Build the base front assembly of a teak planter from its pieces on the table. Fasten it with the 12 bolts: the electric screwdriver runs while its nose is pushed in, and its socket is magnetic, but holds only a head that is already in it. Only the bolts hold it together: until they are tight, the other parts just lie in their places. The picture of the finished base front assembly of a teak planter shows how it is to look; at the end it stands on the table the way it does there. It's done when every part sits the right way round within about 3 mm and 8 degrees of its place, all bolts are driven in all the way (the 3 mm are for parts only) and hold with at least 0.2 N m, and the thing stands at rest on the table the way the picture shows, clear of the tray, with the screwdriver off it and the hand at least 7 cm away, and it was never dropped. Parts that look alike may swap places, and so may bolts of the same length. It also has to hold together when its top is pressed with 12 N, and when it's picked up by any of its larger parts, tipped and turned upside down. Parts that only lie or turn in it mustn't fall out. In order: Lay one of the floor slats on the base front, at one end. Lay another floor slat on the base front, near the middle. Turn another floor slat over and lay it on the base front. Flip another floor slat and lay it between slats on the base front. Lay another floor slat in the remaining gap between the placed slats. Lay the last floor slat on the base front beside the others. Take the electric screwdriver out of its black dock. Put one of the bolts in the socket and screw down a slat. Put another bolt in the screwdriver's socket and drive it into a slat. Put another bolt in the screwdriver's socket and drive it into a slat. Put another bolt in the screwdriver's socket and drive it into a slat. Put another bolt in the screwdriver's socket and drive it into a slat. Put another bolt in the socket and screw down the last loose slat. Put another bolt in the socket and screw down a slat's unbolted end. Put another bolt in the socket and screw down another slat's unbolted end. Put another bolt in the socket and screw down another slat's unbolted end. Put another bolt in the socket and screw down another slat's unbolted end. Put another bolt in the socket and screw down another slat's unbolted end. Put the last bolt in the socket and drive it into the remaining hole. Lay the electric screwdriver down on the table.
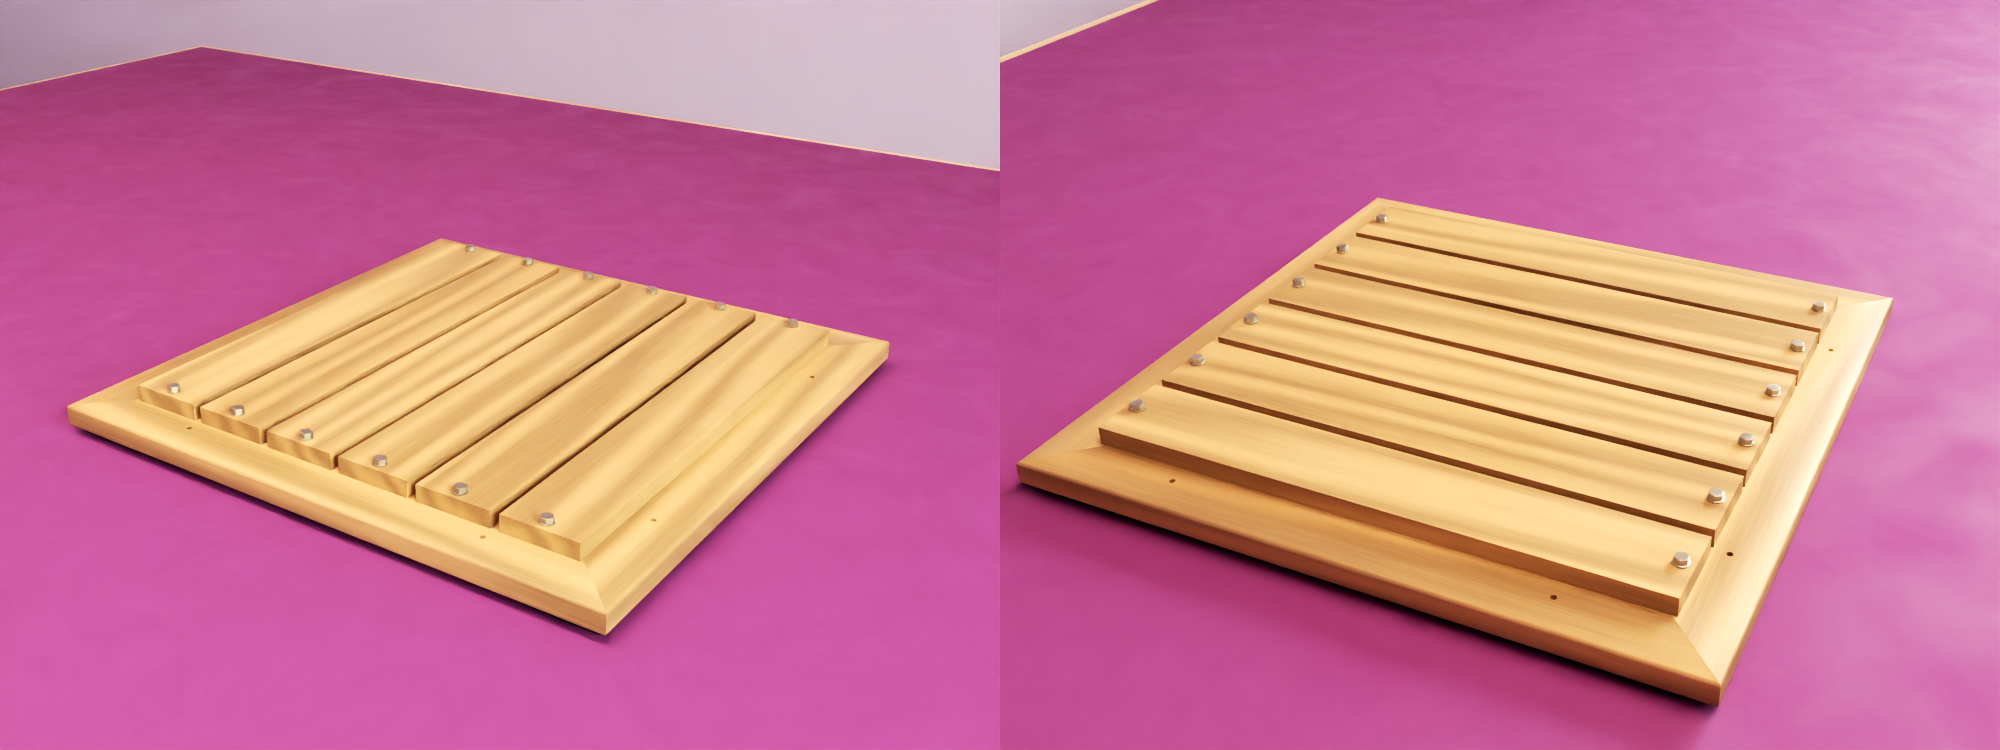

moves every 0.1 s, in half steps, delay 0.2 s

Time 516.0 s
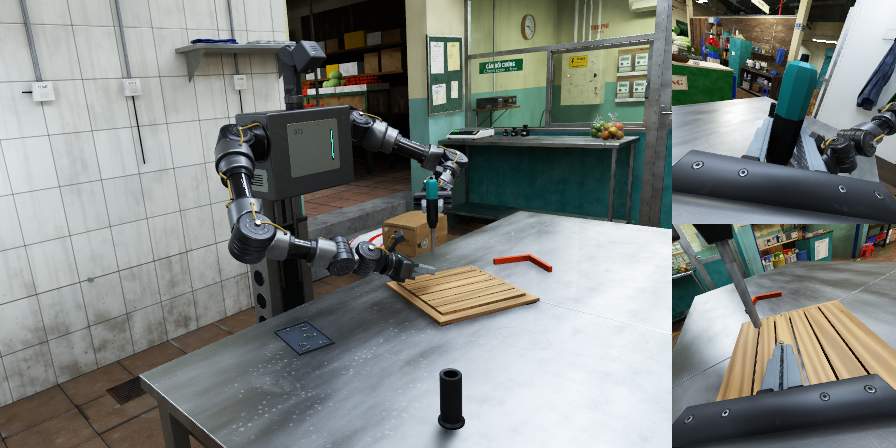C514 R558622588591528531533500405002e438580548 L557577588481501402402500519032e601569711

R457488511508500479500 L453498491
R471490507505498484500 L478516496
R481494506503498489500 L493522498
R490498503 L500518500
hold
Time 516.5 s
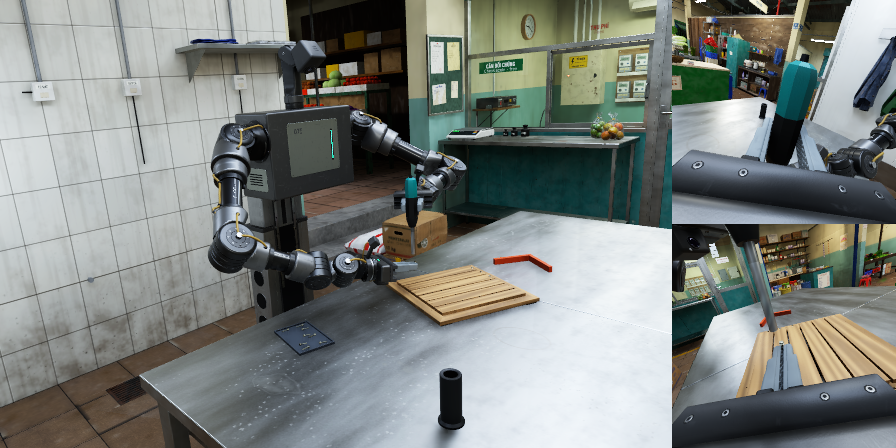C514 R548619590594511533533500406002e428585550 L546577585481501402402500519032e597574705

R498498501
hold
hold
hold
hold
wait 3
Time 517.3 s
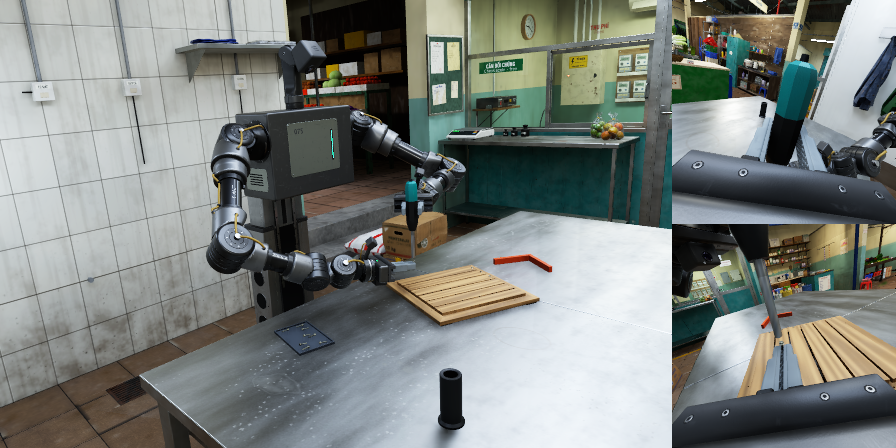C514 R548619590594510533533500406002e427585550 L546578585481501402402500519032e597575705

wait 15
L498500501
L497504499
L499506498
L500506500e501500496
L498504501
L498504501
hold
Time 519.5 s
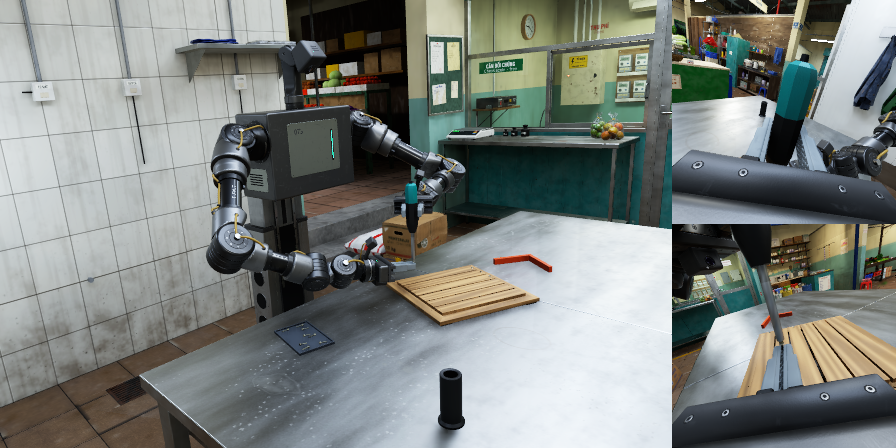C514 R548619590594510533533500406002e427585550 L546580585481501402402500519032e597576705

hold
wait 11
L500502500
L500504500
L498508501
L498510501
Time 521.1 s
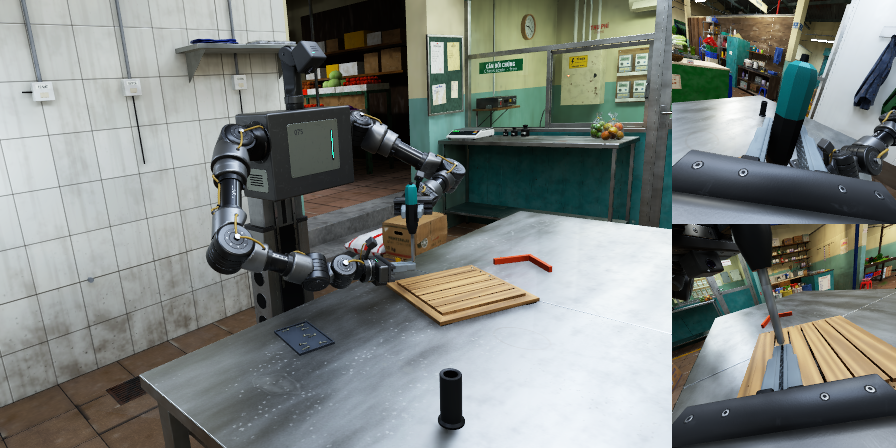C514 R547619590594511533533500406002e427585550 L546581585481501402402500519032e597576705

L498512501
L500512500
hold
R501494502501500497500 L500508500
L498504501
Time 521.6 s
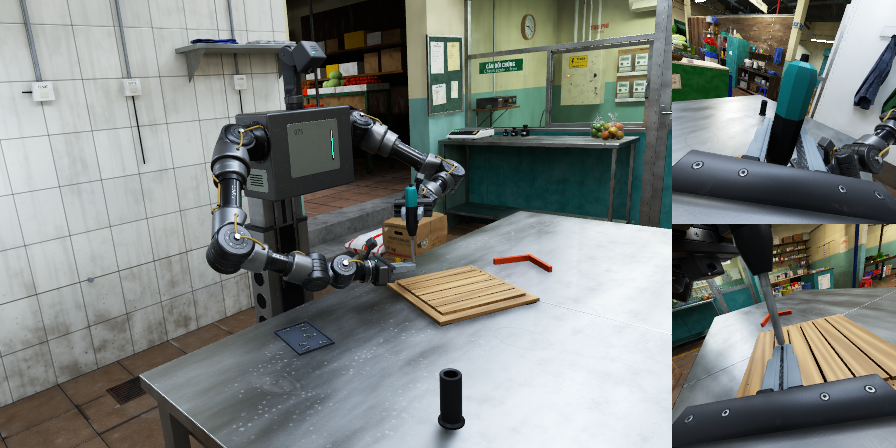C514 R547620590594511533533500406002e427585550 L546582585481501402402500519032e596577705

L498500501
L498496501
L500496500
L500496500
hold
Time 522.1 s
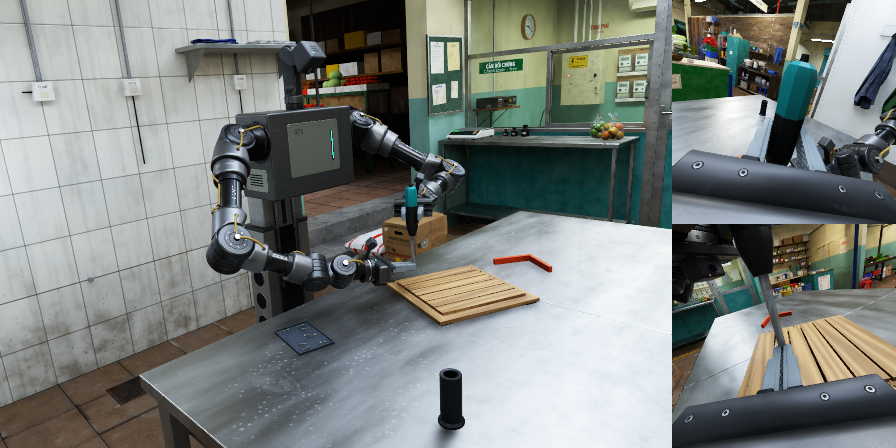C514 R548619590594510533533500406002e427585550 L546582585481501402402500519032e596577705

hold
hold
hold
hold
hold
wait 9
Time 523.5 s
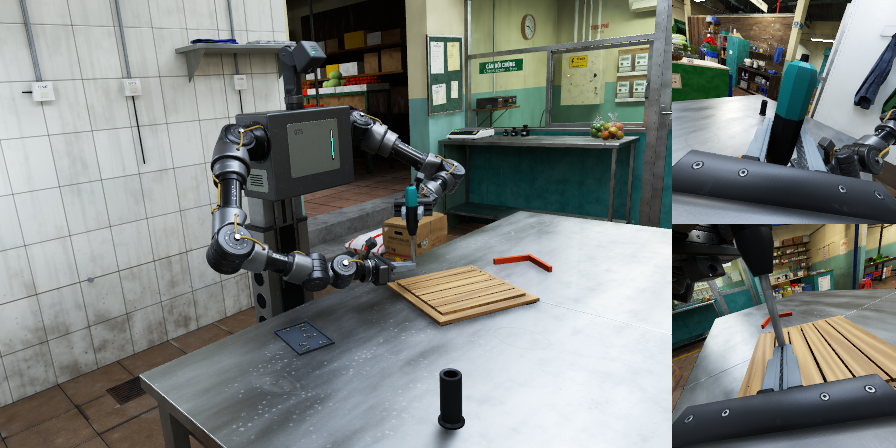C514 R548619590594510533533500406002e427585550 L546582585481501402402500519032e596576705

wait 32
R500500500500500500515
R500500500500500500509
hold
hold
hold
